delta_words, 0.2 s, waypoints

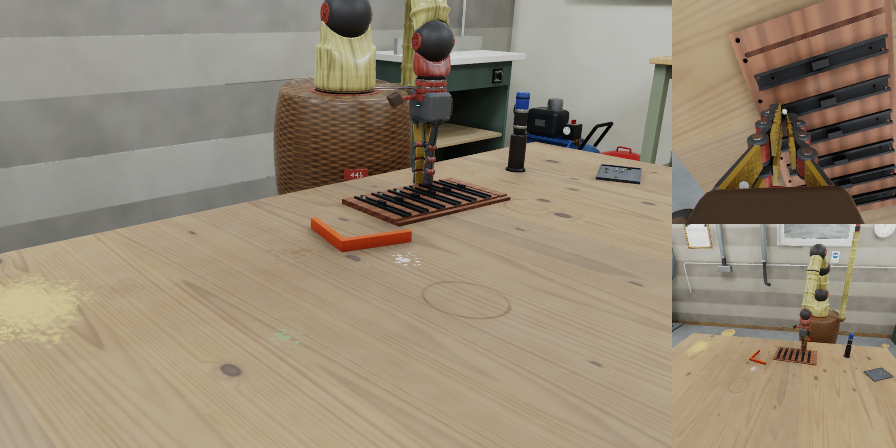R 197 352 1382, 0 100 0, 38 0 -93, 6. Base. Camera 389, 0 32 95, 100 -2 0

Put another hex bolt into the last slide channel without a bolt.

R right 5 up 15 near 1 cw 1 open 3
